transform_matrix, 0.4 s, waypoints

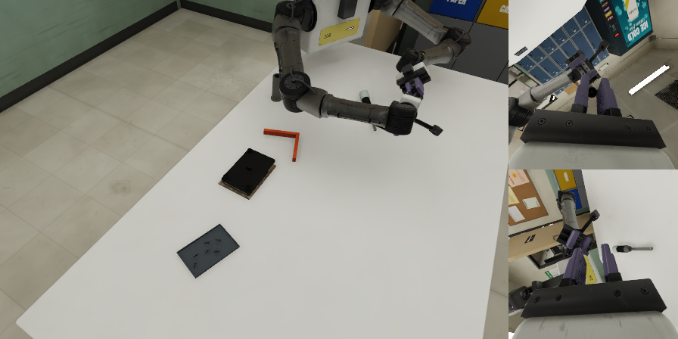R 584 -131 187, -40 85 -34, 15 -31 -94, 28. L 542 -64 194, 75 -66 -4, 50 53 68, 17. Base. Camera 1080 -1011 865, -57 35 -74, 52 86 0
right matrix: 0.905 0.145 -0.400 0.584 0.426 -0.311 0.850 -0.131 -0.001 -0.939 -0.343 0.187; gripper: 0.028
left matrix: 0.432 0.504 0.748 0.542 0.526 0.533 -0.663 -0.064 -0.733 0.680 -0.035 0.194; gripper: 0.017
base: 0.000 0.000 0.000

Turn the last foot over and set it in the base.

right matrix: 0.905 0.145 -0.400 0.584 0.426 -0.310 0.850 -0.131 -0.001 -0.939 -0.343 0.187
left matrix: 0.505 0.541 0.672 0.557 0.436 0.512 -0.740 -0.087 -0.745 0.667 0.023 0.166; gripper: 0.000
